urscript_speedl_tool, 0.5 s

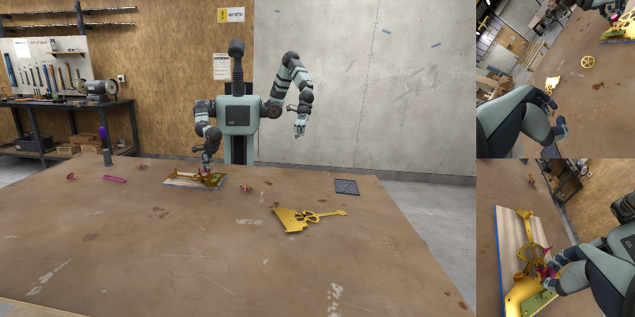R -146 445 1106, -1 100 -1, -34 1 94, 16, tips 13 24 104, 20 52 105, 5 53 106, -8 35 47. L 276 324 1167, 0 100 0, 37 1 93, 8, tips 15 -25 91, 15 -54 92, 5 -36 62, -8 -34 55. Base. Camera 526, 0 34 94, 100 0 0

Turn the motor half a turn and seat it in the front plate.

speedl(in_tool([0.000, 0.001, -0.011, 0.00, 0.00, 0.00]), a=5) # right
rq_move(250) # right
set_thumb([0.000, 0.000, 0.000]) # right
set_index([0.000, 0.000, 0.000]) # right
set_middle([0.000, 0.000, 0.000]) # right
set_ring([0.000, 0.000, 0.000]) # right
speedl(in_tool([0.000, 0.000, 0.000, 0.00, 0.00, 0.00]), a=5) # left
rq_move(228) # left
set_thumb([0.000, 0.000, 0.000]) # left
set_index([0.000, 0.000, 0.000]) # left
set_middle([0.000, 0.000, 0.000]) # left
set_ring([0.000, 0.000, 0.000]) # left
set_base([0.000, 0.000, 0.000])
